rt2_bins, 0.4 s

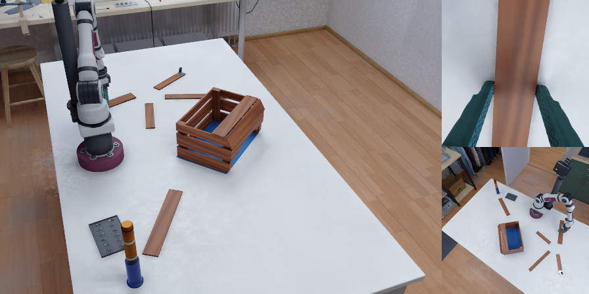R 68 358 13, 0 0 -100, -31 95 0, 52. Camera -82 -1475 1144, 28 74 -61, 94 -35 2

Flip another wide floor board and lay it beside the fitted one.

0 128 129 131 128 128 128 132
